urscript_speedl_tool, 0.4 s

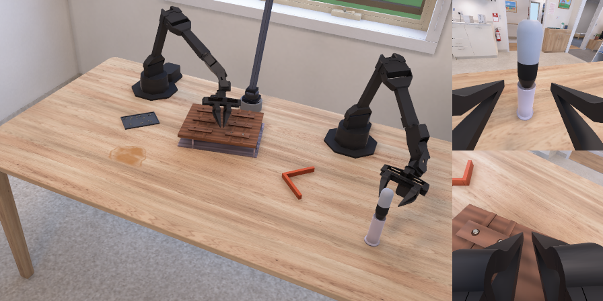R 24 981 1514, 4 69 -72, -96 -17 -22, 11. L 545 942 1066, -63 29 -72, -76 0 66, 62. Camera 1085, 2 59 81, 100 -4 0

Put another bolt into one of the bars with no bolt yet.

speedl(in_tool([-0.033, 0.227, -0.014, -0.27, -0.40, -0.71]), a=5) # right
rq_move(195) # right
speedl(in_tool([0.000, 0.000, 0.000, 0.00, 0.00, 0.00]), a=5) # left
rq_move(14) # left
